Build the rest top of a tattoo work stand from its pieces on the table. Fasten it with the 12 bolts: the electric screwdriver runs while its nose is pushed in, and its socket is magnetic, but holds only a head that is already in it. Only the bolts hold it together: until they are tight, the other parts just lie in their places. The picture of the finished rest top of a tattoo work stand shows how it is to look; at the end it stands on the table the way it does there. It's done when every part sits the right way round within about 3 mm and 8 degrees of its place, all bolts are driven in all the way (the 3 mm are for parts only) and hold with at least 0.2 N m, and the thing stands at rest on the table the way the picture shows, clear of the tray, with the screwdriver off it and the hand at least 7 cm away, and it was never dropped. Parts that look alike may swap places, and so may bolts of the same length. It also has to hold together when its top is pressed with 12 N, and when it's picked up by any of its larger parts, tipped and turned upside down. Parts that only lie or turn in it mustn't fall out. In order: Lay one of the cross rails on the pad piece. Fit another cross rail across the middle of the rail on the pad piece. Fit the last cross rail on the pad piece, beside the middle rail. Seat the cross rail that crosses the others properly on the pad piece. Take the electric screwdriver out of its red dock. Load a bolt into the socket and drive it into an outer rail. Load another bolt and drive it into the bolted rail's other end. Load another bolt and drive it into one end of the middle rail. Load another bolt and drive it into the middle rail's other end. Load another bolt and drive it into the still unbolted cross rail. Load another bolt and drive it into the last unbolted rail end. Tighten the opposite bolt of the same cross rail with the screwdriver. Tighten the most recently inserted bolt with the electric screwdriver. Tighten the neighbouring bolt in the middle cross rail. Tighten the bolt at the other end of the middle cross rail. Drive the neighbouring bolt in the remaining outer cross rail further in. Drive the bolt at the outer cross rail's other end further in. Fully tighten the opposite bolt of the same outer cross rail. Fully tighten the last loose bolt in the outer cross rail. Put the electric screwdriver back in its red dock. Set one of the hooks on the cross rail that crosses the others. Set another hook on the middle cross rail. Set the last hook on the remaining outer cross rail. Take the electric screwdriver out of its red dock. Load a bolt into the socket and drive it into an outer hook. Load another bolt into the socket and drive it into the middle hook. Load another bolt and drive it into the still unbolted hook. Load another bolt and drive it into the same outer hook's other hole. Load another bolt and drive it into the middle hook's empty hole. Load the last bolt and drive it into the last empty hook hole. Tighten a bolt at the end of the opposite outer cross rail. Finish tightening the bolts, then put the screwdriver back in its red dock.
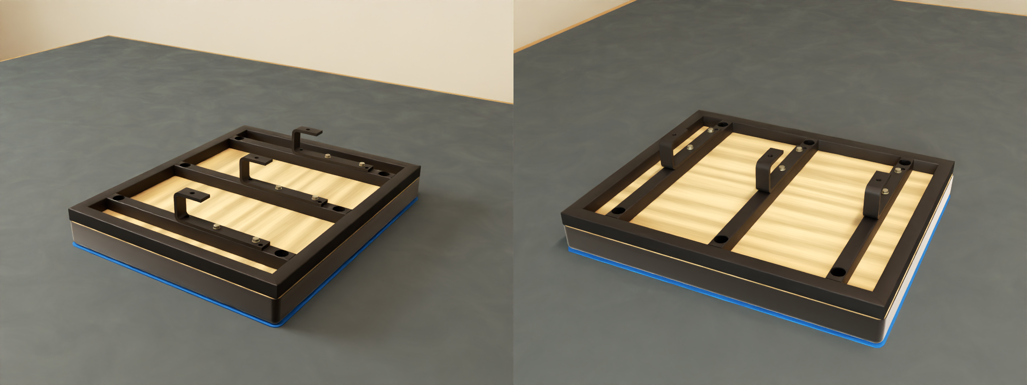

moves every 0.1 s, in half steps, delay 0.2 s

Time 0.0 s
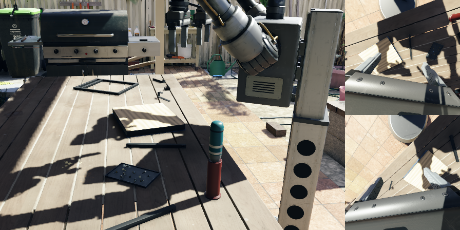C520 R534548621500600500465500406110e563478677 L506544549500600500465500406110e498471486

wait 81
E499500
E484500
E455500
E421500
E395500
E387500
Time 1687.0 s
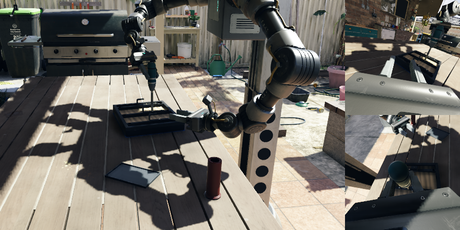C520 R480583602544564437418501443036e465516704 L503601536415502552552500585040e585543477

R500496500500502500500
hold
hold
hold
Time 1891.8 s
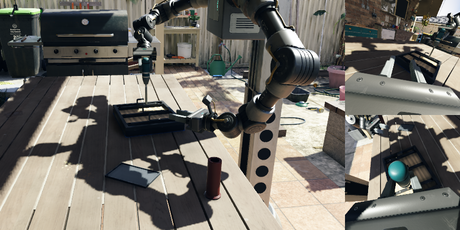C520 R470583627512564424401500485036e483524737 L503601536415502552552499585040e585543477

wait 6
R500506500
R500512500
R500508500500502500500
R500498500
R500496500500504500500
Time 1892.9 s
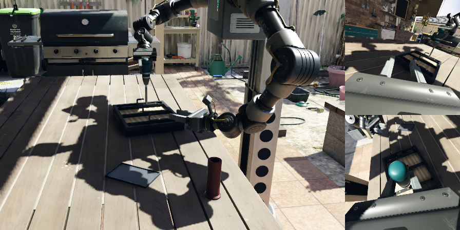C520 R471584627512564424401500484036e483525737 L503601536415502552552499585040e585543477

R500502500500498500500
hold
hold
hold
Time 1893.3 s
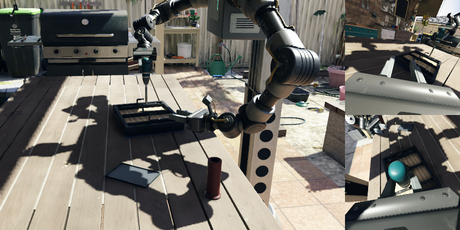C520 R470583627512564424401500484036e483524737 L503601536415502552552499585040e585543477

hold
hold
R500500500500502500500
R498498500
R498498500500502502500
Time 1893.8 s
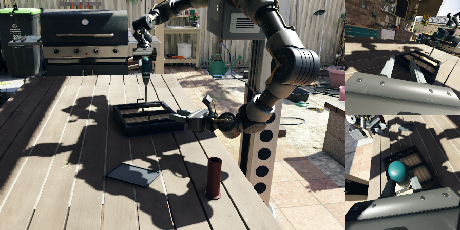C520 R470583627512564424401500484036e482524737 L503601536415502552552499585040e585543477

hold
hold
hold
hold
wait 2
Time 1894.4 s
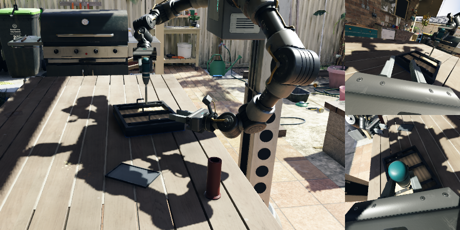C520 R470583627512564424401500485036e483524737 L503601536415502552552499585040e585543477

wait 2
R500500500
R500506500500502502500
R500510500
R498506502
R498498502500502500500
R498500500500500500500
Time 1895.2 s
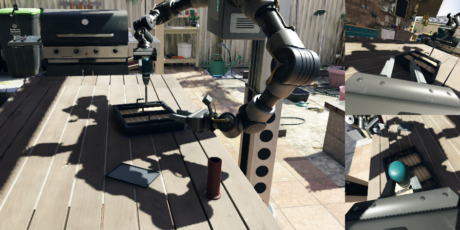C520 R471583627511564424401500485036e483525737 L503601536415502552552499585040e585543477

hold
hold
hold
hold
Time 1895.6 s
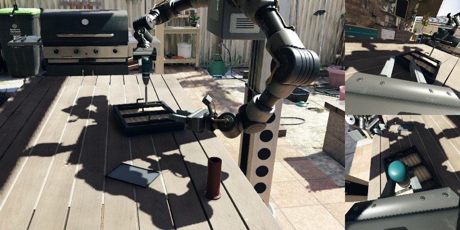C520 R470583627512564424401500485036e483524737 L503601536415502552552499585040e585543477

hold
R500502500
R500500500
R498498500
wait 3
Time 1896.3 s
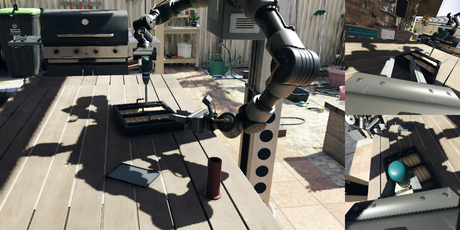C520 R470583627512564424401501485036e483524737 L503601536415502552552499585040e585543477

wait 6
R500494500
R500484500
R500478500
R500482502
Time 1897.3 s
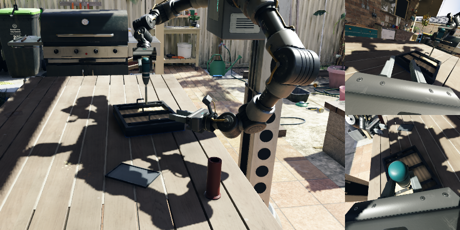C520 R470583627512564424401500485036e482524737 L503601536415502552552499585040e585543477

hold
hold
hold
hold
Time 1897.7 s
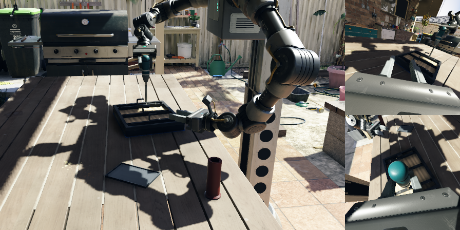C520 R470580627511564424401500485036e482523738 L502601536415502552552499585040e585543477

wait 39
R500494500
R500488500
R500476500
R502462500
R502446500
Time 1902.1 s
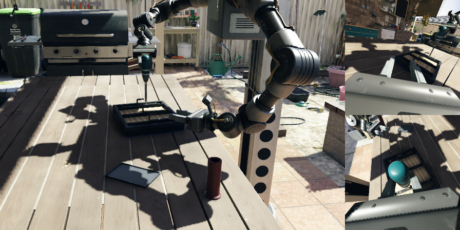C520 R470579627511564424401500485036e482522738 L503601536415502552552499585040e585543477

R502434500
R500432500
R500438500
R500456500
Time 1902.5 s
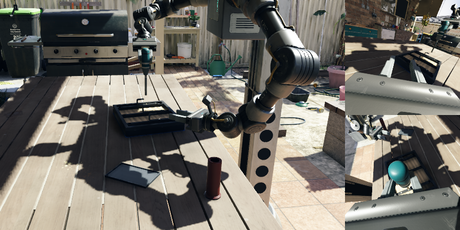C520 R470568627511564424401500485036e481516739 L503601536415502552552499585040e585543477

R500472500
R500486500
hold
R500498500
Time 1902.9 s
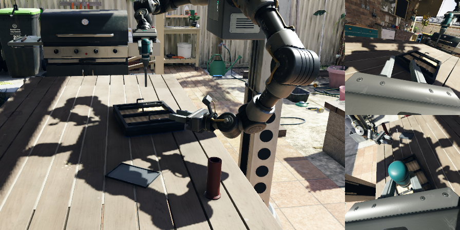C520 R470561627511564424401500485036e480512739 L503601536415502552552499585040e585543477

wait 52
B500500503
R499498494500498500500 L506500495500498500500 B500500509
R500498484500496500500 L513500489500496500500 B500500520
R500498474500494500500 L522500482500494500500 B500500530
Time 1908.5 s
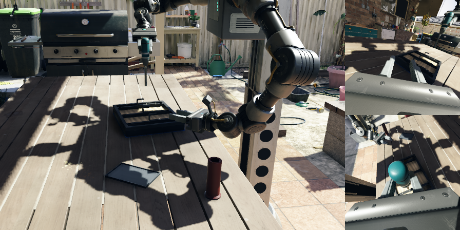C520 R470561626512564424401500485036e478512738 L503601536414502551551499586040e587543477

R501498466500490500500 L528500478500492500500 B500500540
R502498464500490500500 L531500476500490500500 B500500547
R505498466500490500500 L532500479500490500500 B500500556
R507498470500492500500 L530500485500490500500 B500500563
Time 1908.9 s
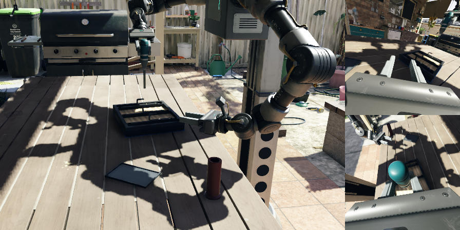C520 R470561611523564427404500470036e463513720 L516601526408502539539499592040e606542480

R508496470500492500500 L529500488500492500500 B500500570
R507496473500494502500e489492469 L525500489500492502500 B500500574
R507498479500496502500 L522500491 B500500578
R507498485498496500500 L519500496500494500500 B500500580
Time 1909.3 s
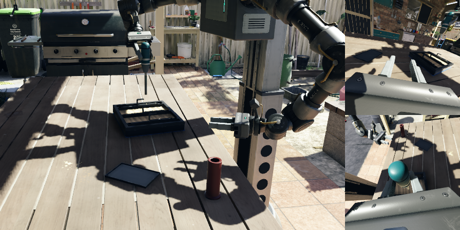C520 R475561588538564433413500451036e448513697 L537601515402503518518500598040e629541486

R507498490498496499500 L515498498 B499500583
R505496491 L511498500500496500500 B499500583
R506498496500498500500 L509500499 B500500583
R503498499 B500500581
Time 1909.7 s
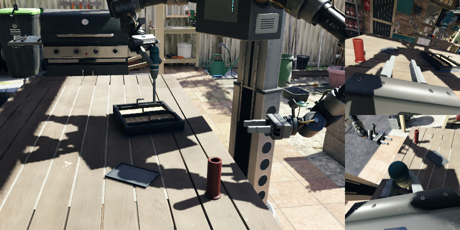C520 R487561562554564445429500430036e434512661 L567601508400503491491500600040e660540504

R498498503 L497500501 B500500578
R493498507500502500500 L490498501500502500500 B500500573
R489496512500504500500 L486498499500504500500 B500500567
R486498514500506500500 L481500498500506500500 B499500561
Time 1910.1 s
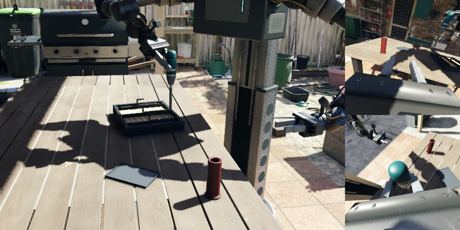C520 R506561540567564462451500413036e429512618 L598601510406502465465500594040e690541533

R482498514499506499500 L477500495500506500500 B500500553
R480498514499506499500 L475498495500506500500 B500500546
R477498516500508500500 L471498492500506500500 B500500537
R473498518500508500500 L468500491500508500500 B500500526
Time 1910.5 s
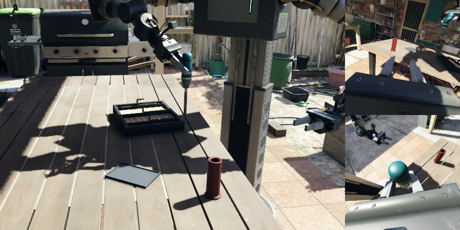C520 R518560531571564471463500407036e429512598 L613601514412502452452499588040e702541550

R468498521500510500500 L465500490500510500500 B500500516
R466498522500510500500 L463500489500510500500
R469498522500510500500 L466498489500510500500
R476498519 L473498491500508500500
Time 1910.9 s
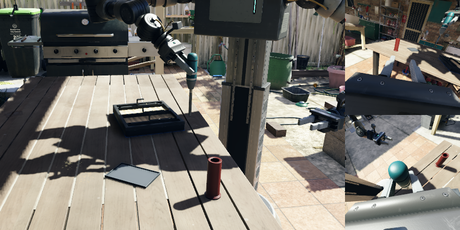C520 R519560531571564472464500407036e427512597 L614601514413502451451499587040e704543554

R486498511500504500500 L483500495500506500500
L492500499
R498498501 L497500500
hold
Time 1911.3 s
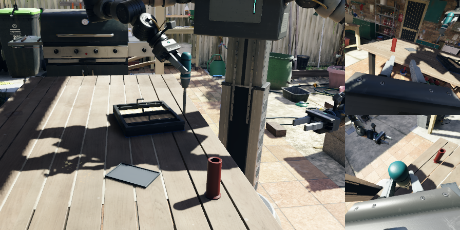C520 R515560534570564469460500408036e425512602 L609601513410502456456499590040e703543551

hold
hold
hold
hold
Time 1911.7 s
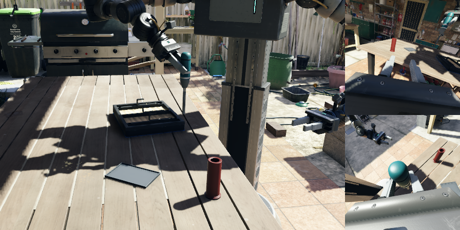C520 R514560534570564469460500409036e425512602 L608601513410502456456499590040e703543551

hold
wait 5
R504498492500508500500
R508496478501518502500
R517492454501536502500
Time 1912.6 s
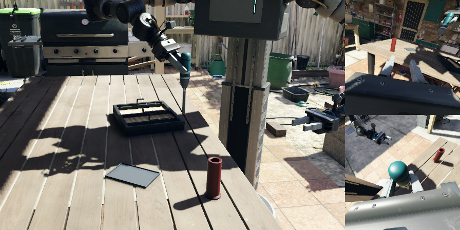C520 R514560534570564468459500409036e425512602 L608601513410502456456499590040e703543551

R527490428501556502500
R533488413500570500500
R535486409499574498500
R527486425496562498500
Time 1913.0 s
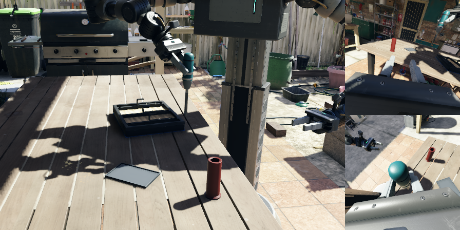C520 R518560523557566451435500424036e430514592 L608601513410502456456499590040e703543551

R520488448496544498500
R509492473496524498500
R503494490
hold
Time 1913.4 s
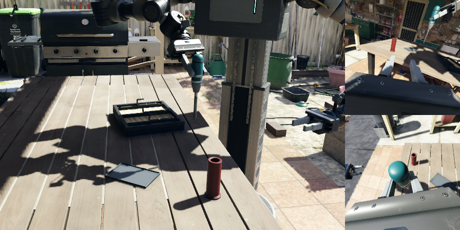C520 R523558509536564432412500453036e439514579 L609601512410502456456499590040e703543551

R500498503500500500500
R501498502
hold
hold
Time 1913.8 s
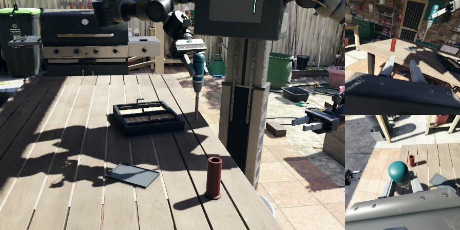C520 R523558509535564431411500455036e439514578 L608601513410502456456499590040e703543551

hold
hold
hold
hold
hold
